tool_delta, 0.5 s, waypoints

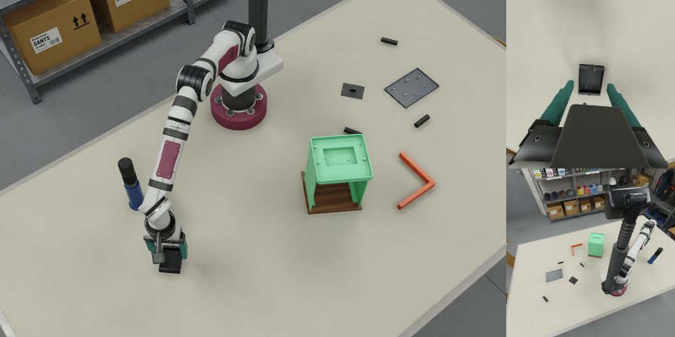R -203 1327 602, 1 100 0, 100 -1 -8, 65. Camera 2135, 0 84 54, 100 0 0

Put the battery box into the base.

R501501524500500500500
